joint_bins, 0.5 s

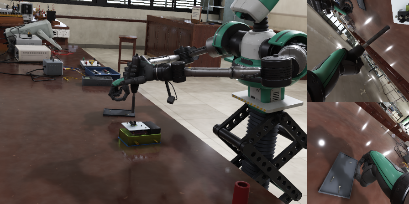R joints 52 59 -52 102 33 -69 67, 582 -316 48, 5 3 -100, 91 -41 3, 0, tips 18 40 106, 19 53 108, 7 44 70, -10 41 62, -21 40 56. L joints 95 45 -95 94 3 -7 -9, 699 64 248, 99 -8 -9, 9 99 14, 0, tips 35 -64 103, 20 -40 66, 5 -38 66, -10 -34 61, -22 -33 59. Torso joints 210. Base. Camera 1105 1400 540, -37 -89 -26, -93 36 8

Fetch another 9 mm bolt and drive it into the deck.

110 151 121 179 90 135 135 0 128 128 128 128 128 128 128 128 128 128 128 128 128 128 128 147 119 111 127 134 166 130 0 128 128 128 128 128 128 128 128 128 128 128 128 128 128 128 128 128 128 128
